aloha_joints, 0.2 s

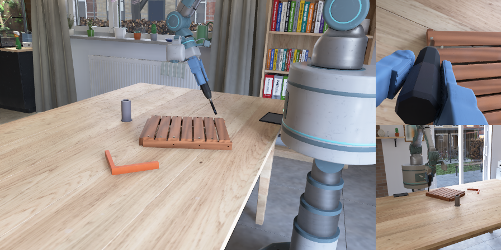R joints 4 49 96 1 62 -11, 500 -25 177, -45 6 -89, -7 99 10, 29. Torso joints 285. Base. Camera 65 1122 405, 37 -87 -32, -92 -40 3
[0.065, 0.862, 1.671, 0.019, 1.083, -0.184, 0.32, 0.285, 0.000, 0.000, 0.000]

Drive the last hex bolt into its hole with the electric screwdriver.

[0.065, 0.862, 1.653, 0.020, 1.097, -0.187, 0.00, 0.285, 0.000, 0.000, 0.000]
